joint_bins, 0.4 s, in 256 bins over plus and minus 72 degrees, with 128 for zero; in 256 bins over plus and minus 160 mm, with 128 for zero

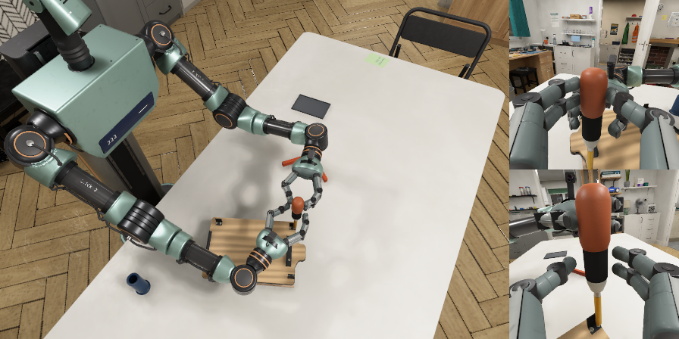R joints 49 -4 35 91 -80 -6, 674 33 211, 13 99 3, 99 -13 -2, 43, tips 0 -30 145, 12 29 146, -12 30 147. L joints 42 4 58 91 -80 10, 674 47 262, 21 -98 -1, -98 -21 0, 26, tips 0 21 144, 12 -23 146, -12 -23 146. Torso joints 671. Base. Camera 831 -374 1088, -32 46 -83, 86 51 -5

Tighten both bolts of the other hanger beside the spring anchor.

119 127 146 126 133 137 88 128 128 128 128 128 128 128 128 128 133 128 121 128 123 126 23 128 128 128 128 128 128 128 128 128 128 128 128 128
